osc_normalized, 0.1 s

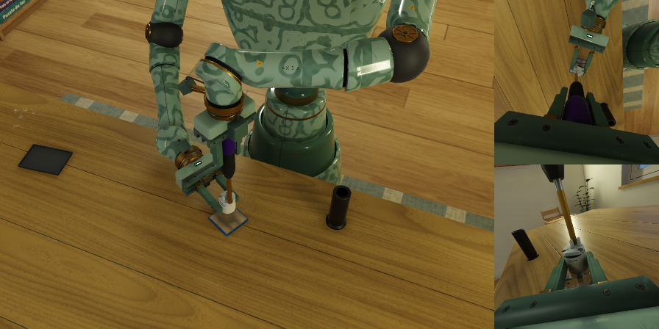R 471 -17 64, 49 86 -14, 87 -50 0, 35. L 482 -2 246, 0 -1 -100, -90 44 -1, 35. Base. Camera 1075 285 989, -60 -25 -76, -37 93 -1

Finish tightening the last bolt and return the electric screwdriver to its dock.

[0.000, 0.000, 0.000, 0.000, 0.000, 0.000, 0.40, 0.000, 0.000, -0.003, 0.000, 0.000, 0.000, 0.55, 0.000, 0.000, 0.000]
